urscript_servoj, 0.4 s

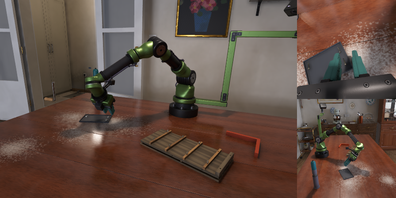R joints 22 55 -26 74 -38 99 -69, 279 -335 58, -65 -8 -76, -1 100 -9, 28. Camera 1030 119 371, -91 -30 -27, -32 95 3
servoj([0.3785, 0.9569, -0.4607, 1.2991, -0.6701, 1.7215, -1.2002])
rq_move(179)

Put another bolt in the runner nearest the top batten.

servoj([0.4374, 1.0458, -0.4345, 1.1726, -0.6947, 1.7784, -1.3369])
